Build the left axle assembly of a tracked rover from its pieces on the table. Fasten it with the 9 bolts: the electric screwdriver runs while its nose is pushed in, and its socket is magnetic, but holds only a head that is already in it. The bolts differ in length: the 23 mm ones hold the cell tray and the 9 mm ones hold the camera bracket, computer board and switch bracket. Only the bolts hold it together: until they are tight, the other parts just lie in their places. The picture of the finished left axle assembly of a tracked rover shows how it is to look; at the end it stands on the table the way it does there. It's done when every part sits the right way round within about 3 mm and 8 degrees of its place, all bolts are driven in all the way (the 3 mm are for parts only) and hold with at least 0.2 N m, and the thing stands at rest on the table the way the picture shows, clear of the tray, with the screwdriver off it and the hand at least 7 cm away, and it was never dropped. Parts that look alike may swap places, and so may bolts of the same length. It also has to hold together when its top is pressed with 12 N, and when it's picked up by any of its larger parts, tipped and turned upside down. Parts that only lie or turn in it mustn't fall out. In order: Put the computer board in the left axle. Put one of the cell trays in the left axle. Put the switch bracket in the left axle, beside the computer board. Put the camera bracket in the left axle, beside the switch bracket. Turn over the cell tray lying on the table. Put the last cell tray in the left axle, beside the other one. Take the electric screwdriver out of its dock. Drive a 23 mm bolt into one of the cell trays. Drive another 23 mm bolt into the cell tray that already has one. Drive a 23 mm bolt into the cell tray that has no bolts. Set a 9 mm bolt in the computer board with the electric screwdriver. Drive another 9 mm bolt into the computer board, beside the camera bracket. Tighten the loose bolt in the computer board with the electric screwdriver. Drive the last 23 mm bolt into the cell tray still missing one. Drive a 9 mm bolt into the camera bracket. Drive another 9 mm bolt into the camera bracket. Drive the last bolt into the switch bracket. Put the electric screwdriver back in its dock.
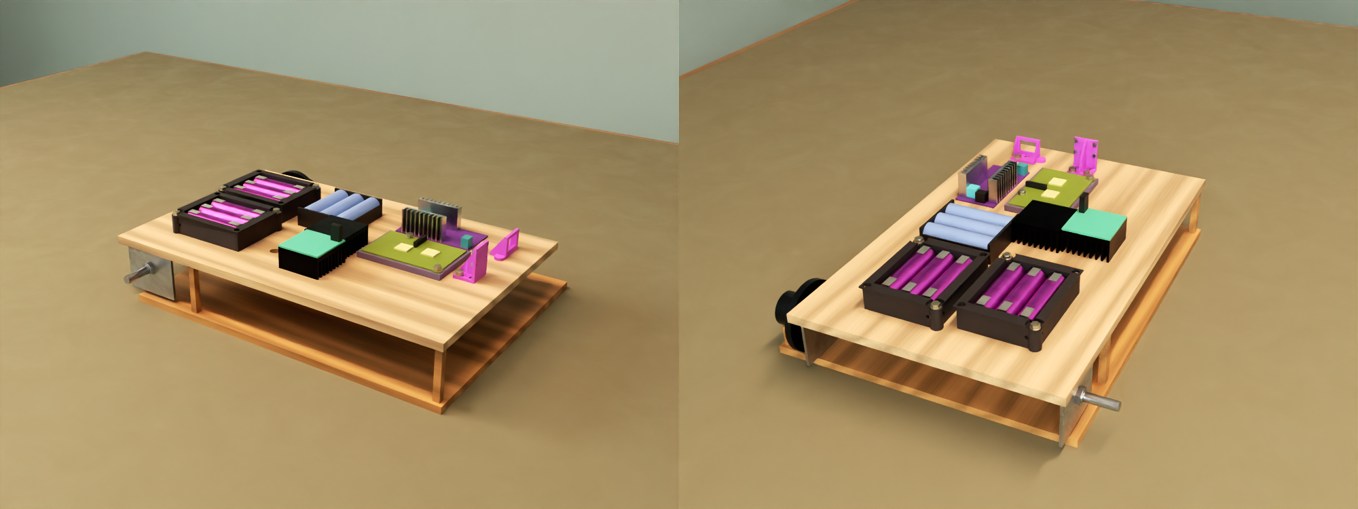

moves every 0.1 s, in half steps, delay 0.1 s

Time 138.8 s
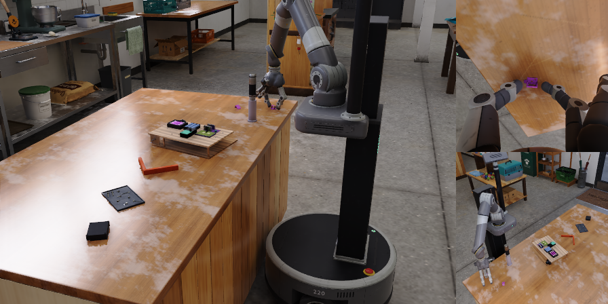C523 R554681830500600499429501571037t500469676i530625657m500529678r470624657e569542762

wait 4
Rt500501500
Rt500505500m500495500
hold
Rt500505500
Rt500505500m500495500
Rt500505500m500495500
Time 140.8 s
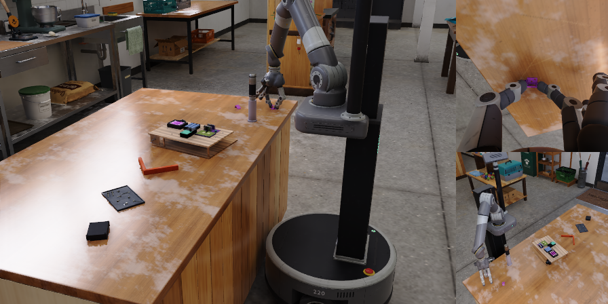C523 R554681830500600500429500570018t500478676i530617664m500520678r470616664e569542762

Ri500495503r500498501
hold
hold
Rr500498501
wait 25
R500498500
R500494500
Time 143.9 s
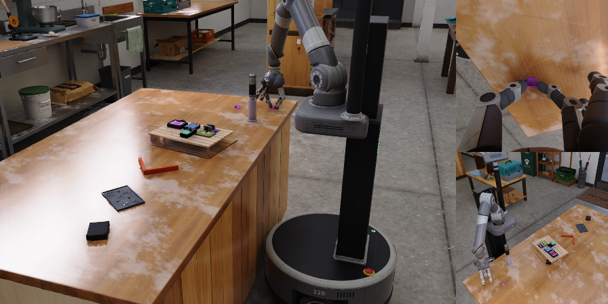C523 R554681830500600500429500570018t500478676i530611667m500520678r470611667e569542762

R498484500500502500500
R496466498
R494446492500502500500
R491428482500506500500
R489418475500508500500
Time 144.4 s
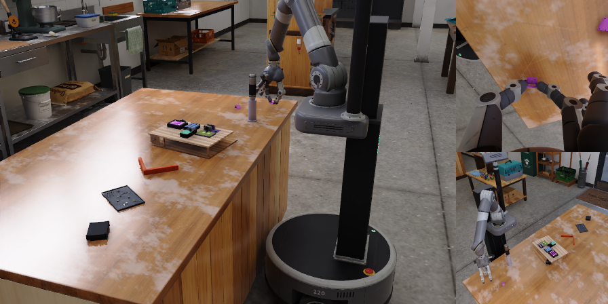C523 R553672829500600500430500572018t500478676i530611667m500520678r470611667e570538758

R485410471500508500500
R482406467498510500500
R484408465498512498500
R482410463498512498500
R480410461498512500500
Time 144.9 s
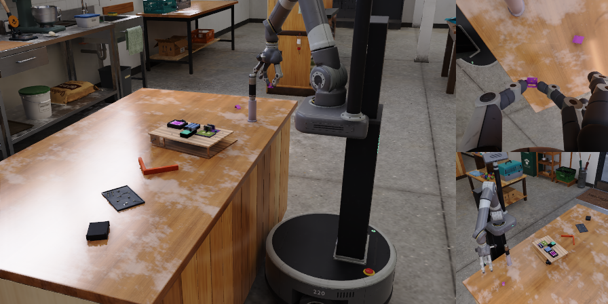C523 R549647820500600500438499578018t500478676i530611667m500520678r470611667e576528741

R480410457498512500500
R478414453498514498500
R476416451498516498500
R472416449498516500500
R469420445498516500500
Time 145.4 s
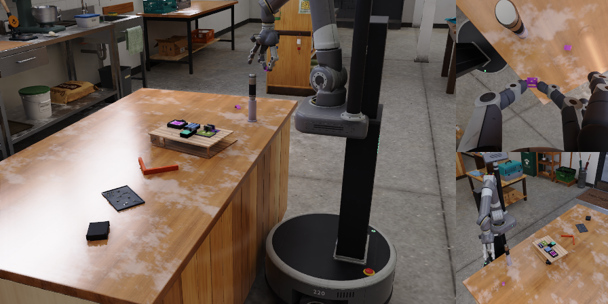C523 R543623808499600500449499586018t500478676i530611667m500520678r470611667e585522725

R465430440498518498500
R461440430498522498500
R458448424498524500500
R458458418498524500500
R456474414498524500500
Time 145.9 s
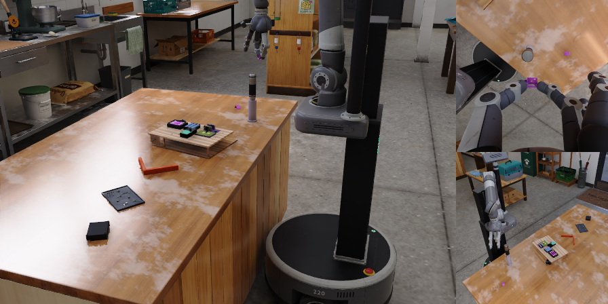C523 R533606789499600500467499594018t500478676i530611667m500520678r470611667e595519713

R454486410498526498500
R456494410498528500500
R456498410498528500500
R456500410498526500500
R454504410498526500500
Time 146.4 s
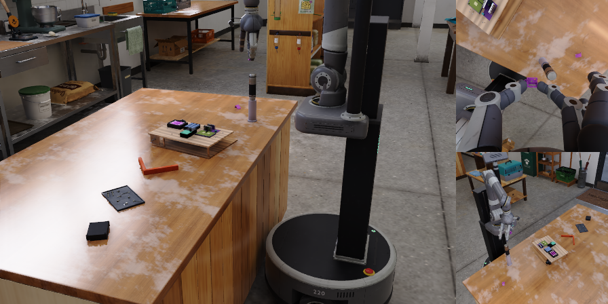C523 R521603764500600500492500600018t500478676i530611667m500520678r470611667e601519707

R456512412498526500500
R456522412498526502500
R458534416498526502500
R460544420498524500500
R460552426500522500500
